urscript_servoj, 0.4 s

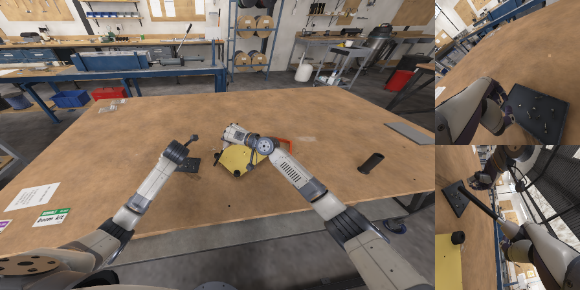R joints 51 16 -53 80 78 -27 -75, 678 88 148, 73 39 -56, -14 88 45, 0, tips 34 65 102, 20 38 68, 6 37 68, -9 33 64, -22 31 61. L joints 21 24 -18 110 -9 -105 76, 553 310 40, 17 -3 -98, -48 -88 -5, 3, tips 18 -34 107, 18 -61 107, 6 -43 74, -10 -40 66, -21 -38 59. Torso joints 625. Base. Head 12 42. Camera 132 17 583, 73 15 -67, 20 -98 0
servoj([0.8835, 0.2790, -0.9181, 1.4011, 1.3579, -0.4661, -1.3039]) # right
rq_move(255) # right
set_thumb([0.034, 0.065, 0.102]) # right
set_index([0.020, 0.038, 0.068]) # right
set_middle([0.006, 0.037, 0.068]) # right
set_ring([-0.009, 0.033, 0.064]) # right
set_little([-0.022, 0.031, 0.061]) # right
servoj([0.3618, 0.4196, -0.3223, 1.9231, -0.1570, -1.8257, 1.3317]) # left
rq_move(247) # left
set_thumb([0.018, -0.034, 0.107]) # left
set_index([0.018, -0.061, 0.107]) # left
set_middle([0.006, -0.043, 0.074]) # left
set_ring([-0.010, -0.040, 0.066]) # left
set_little([-0.021, -0.038, 0.059]) # left
set_torso([0.625])
set_base([0.000, 0.000, 0.0000])
set_head([0.2061, 0.7314])

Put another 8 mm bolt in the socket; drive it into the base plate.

servoj([0.8872, 0.2798, -0.9186, 1.4032, 1.3506, -0.4717, -1.2904]) # right
set_thumb([0.034, 0.066, 0.102]) # right
set_index([0.022, 0.047, 0.058]) # right
set_middle([0.005, 0.046, 0.057]) # right
set_ring([-0.010, 0.043, 0.052]) # right
set_little([-0.022, 0.041, 0.046]) # right
servoj([0.2851, 0.5782, -0.2809, 1.9925, 0.1243, -1.5422, 1.0560]) # left
set_thumb([0.018, -0.034, 0.106]) # left
set_index([0.018, -0.060, 0.107]) # left
set_middle([0.006, -0.043, 0.075]) # left
set_ring([-0.010, -0.040, 0.065]) # left
set_base([0.000, 0.000, 0.0004])
set_head([0.2051, 0.7314])
